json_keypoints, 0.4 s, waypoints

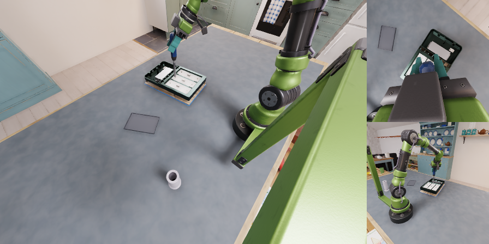R 478 27 222, 36 42 -83, 78 -63 3, 31. Camera 27 448 533, 36 -41 -84, -75 -67 0
{"arm": {"points": [434.2, -22.7, 322.1, 457.8, 43.4, 221.4, 497.8, 11.1, 222.7]}}

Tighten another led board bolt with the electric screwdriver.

{"arm": {"points": [431.8, -24.5, 322.2, 467.6, 31.7, 221.9, 483.2, 19.1, 222.4]}}
